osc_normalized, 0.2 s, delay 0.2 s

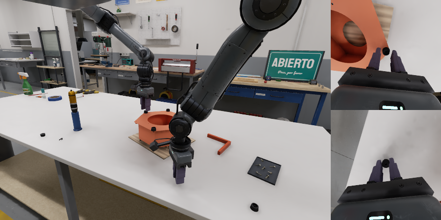R 153 -323 792, 0 0 -100, 61 79 0, 22. L 389 61 908, 0 -1 -100, 14 99 -1, 30. Base. Camera -272 -577 1221, 75 57 -33, 61 -80 2

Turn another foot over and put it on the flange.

[0.025, 0.048, 0.122, 0.196, -0.146, 0.332, 0.75, -0.163, -0.228, 0.083, -0.318, 0.191, 0.187, 0.25, 0.000, 0.000, 0.000]
